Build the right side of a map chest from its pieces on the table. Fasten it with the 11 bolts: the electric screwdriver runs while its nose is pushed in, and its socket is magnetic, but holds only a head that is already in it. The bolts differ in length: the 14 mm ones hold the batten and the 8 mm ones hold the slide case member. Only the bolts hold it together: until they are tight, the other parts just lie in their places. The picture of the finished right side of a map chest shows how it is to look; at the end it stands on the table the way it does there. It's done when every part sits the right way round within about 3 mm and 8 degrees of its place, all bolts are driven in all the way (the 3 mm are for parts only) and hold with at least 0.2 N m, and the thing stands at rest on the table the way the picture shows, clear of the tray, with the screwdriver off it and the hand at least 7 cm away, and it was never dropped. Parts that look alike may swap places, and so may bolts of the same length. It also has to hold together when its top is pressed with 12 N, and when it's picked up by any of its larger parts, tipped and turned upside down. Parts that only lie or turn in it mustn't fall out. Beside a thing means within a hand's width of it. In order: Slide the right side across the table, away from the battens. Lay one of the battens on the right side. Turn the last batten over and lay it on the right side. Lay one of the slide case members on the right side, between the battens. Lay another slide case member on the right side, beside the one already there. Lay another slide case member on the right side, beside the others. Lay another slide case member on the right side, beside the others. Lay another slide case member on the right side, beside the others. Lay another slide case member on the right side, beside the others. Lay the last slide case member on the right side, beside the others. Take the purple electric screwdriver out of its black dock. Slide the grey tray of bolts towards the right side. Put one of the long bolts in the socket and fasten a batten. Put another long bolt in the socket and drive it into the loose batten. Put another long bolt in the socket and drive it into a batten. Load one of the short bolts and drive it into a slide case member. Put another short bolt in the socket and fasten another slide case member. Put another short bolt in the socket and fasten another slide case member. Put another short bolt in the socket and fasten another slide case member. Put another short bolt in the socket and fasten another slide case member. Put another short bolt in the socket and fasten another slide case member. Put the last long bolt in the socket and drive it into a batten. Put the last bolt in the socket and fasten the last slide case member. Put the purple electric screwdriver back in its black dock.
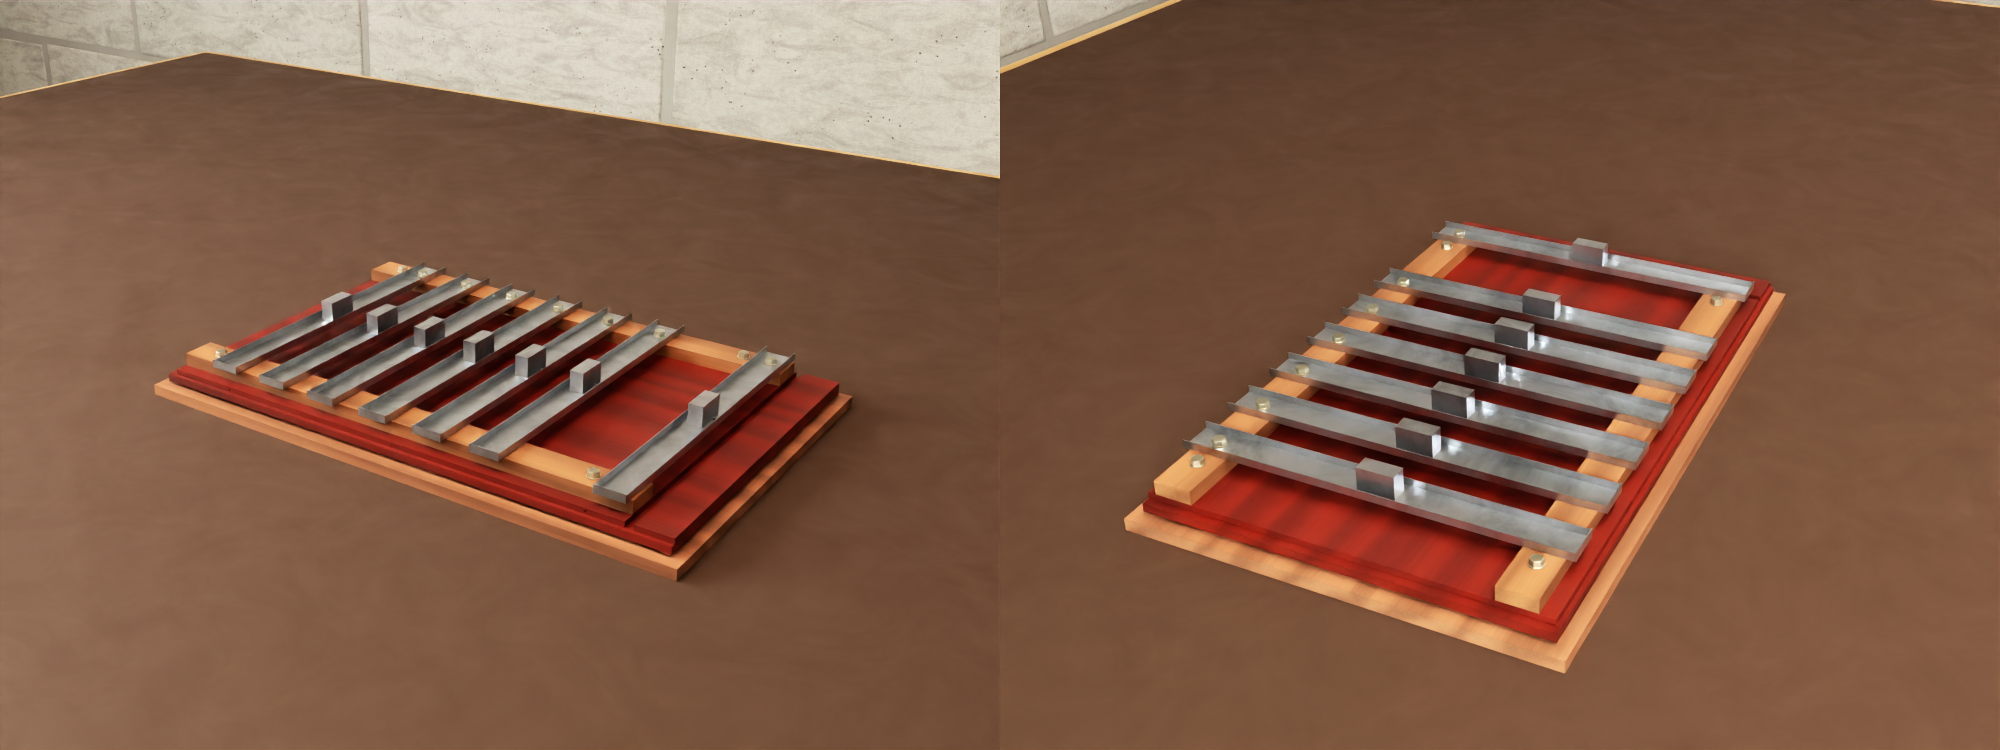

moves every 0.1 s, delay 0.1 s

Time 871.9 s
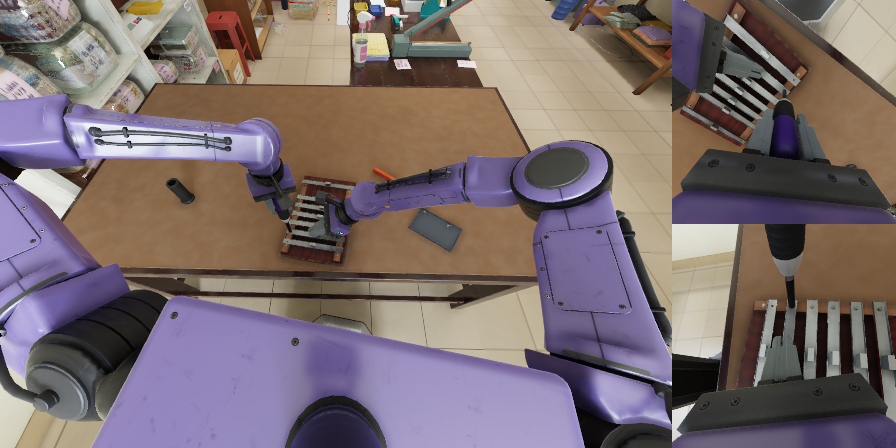C562 R482655328431572495493500600001e575560300 L464627333499600502406499466031e393543300

hold
hold
L500503500
L500504500
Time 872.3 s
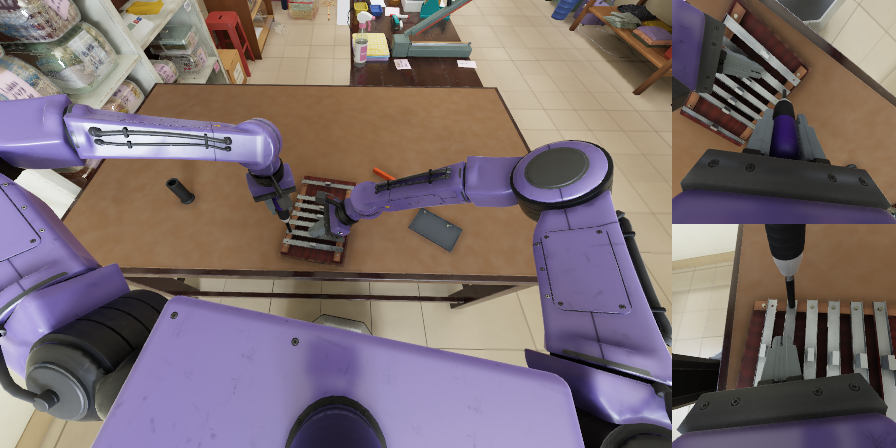C562 R482655328431572495493500600001e575560300 L464627333499600502406499466031e393543300

L500505500
L500505500
hold
hold
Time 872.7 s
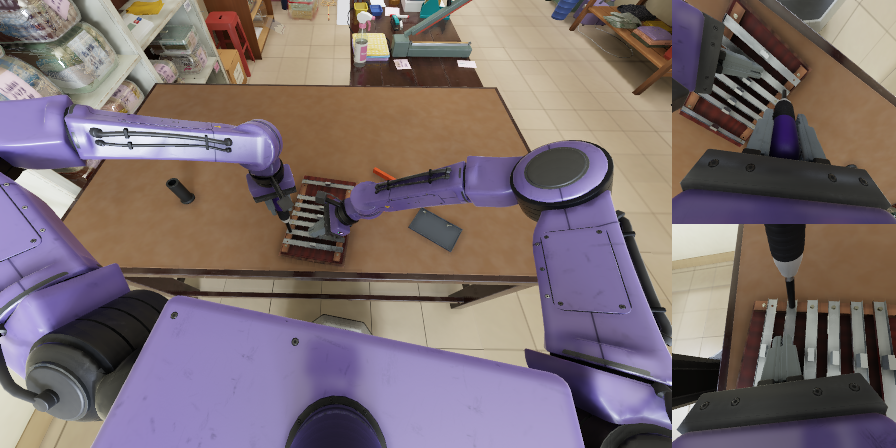C562 R482655328431572495493500600001e575560300 L464627333499600502406499466031e393543300

hold
hold
hold
hold
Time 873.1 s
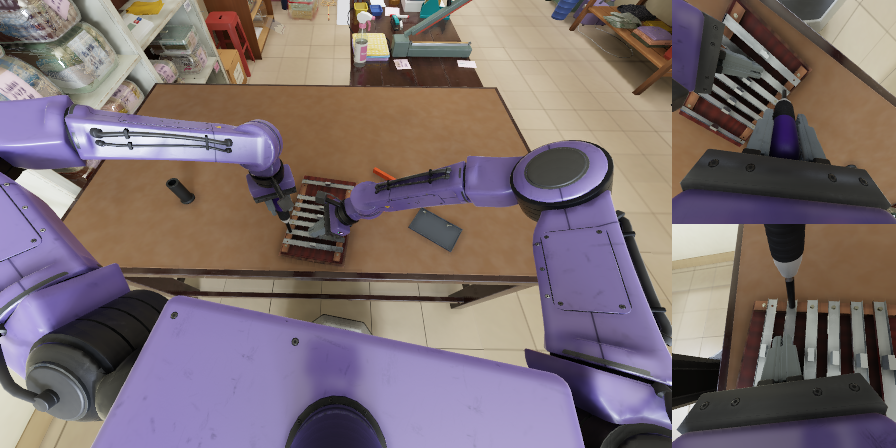C562 R482655328431572495493500600001e575560300 L464627333499600502406499466031e393543300

L500504500
hold
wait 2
L501504500
hold
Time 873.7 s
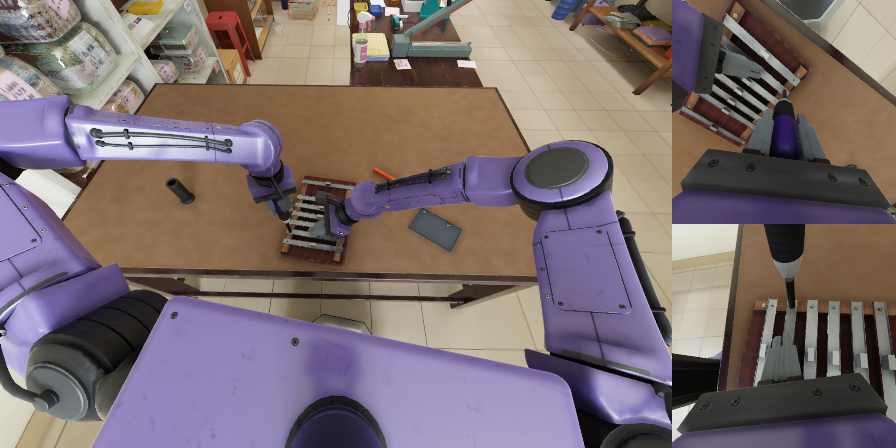C562 R482655328431572495493500600001e575560300 L464627333499600502406499466031e393543300

hold
L500504500
hold
hold
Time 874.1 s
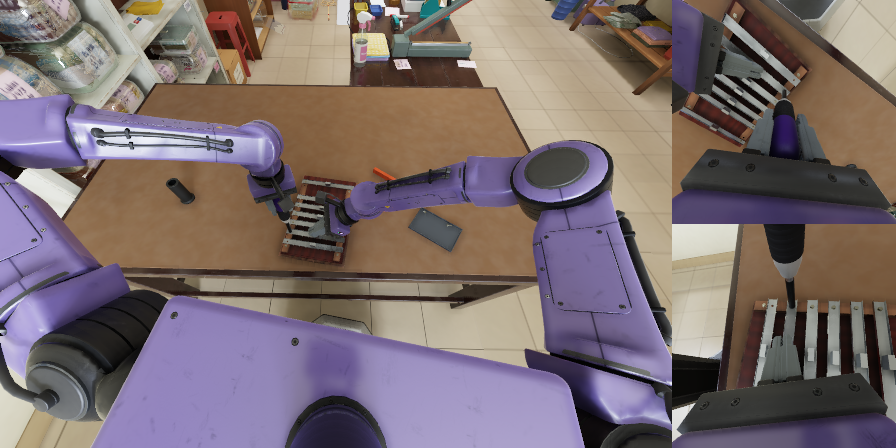C562 R482655328431572495493500600001e575560300 L465627333498600502406499466031e393543300

hold
hold
hold
hold
